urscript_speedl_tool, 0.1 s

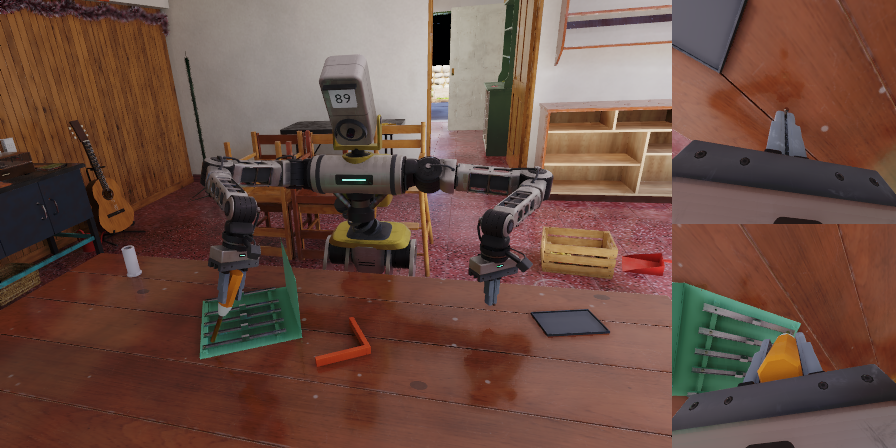R -282 510 867, -23 95 -20, -59 -30 -75, 33. L 357 603 939, 0 100 0, -95 0 -32, 2. Base. Camera 1417, -2 37 93, 100 6 0

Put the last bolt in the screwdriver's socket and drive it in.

speedl(in_tool([0.004, 0.009, -0.051, 0.00, 0.00, 0.00]), a=5) # right
rq_move(203) # right
speedl(in_tool([-0.044, 0.158, -0.008, -0.01, 0.00, 1.37]), a=5) # left
rq_move(255) # left
set_base([0.000, 0.000, 0.00])
